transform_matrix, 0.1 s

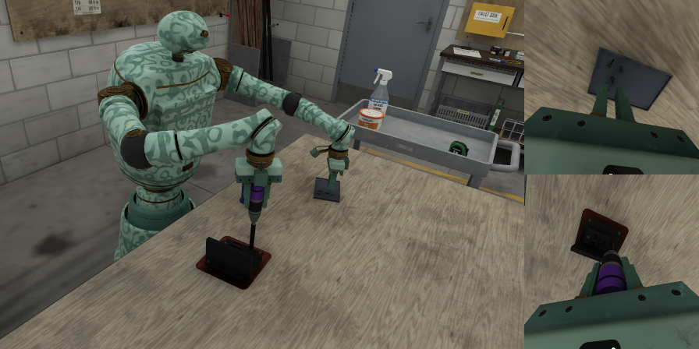R 605 -239 206, 0 0 -100, 75 66 0, 35. L 638 238 44, 0 0 -100, -48 88 0, 14. Base. Camera 1030 -970 784, -43 75 -50, 84 53 9
right matrix: -0.662 0.750 0.001 0.605 0.750 0.662 0.000 -0.239 -0.001 0.001 -1.000 0.206; gripper: 0.035
left matrix: -0.877 -0.481 0.001 0.638 -0.481 0.877 0.000 0.238 -0.001 -0.001 -1.000 0.044; gripper: 0.014
base: 0.000 0.000 0.000

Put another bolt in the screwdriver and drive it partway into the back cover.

right matrix: -0.662 0.750 0.000 0.604 0.750 0.662 0.000 -0.239 0.000 0.000 -1.000 0.204; gripper: 0.025
left matrix: -0.877 -0.481 0.002 0.638 -0.481 0.877 0.000 0.238 -0.001 -0.001 -1.000 0.044
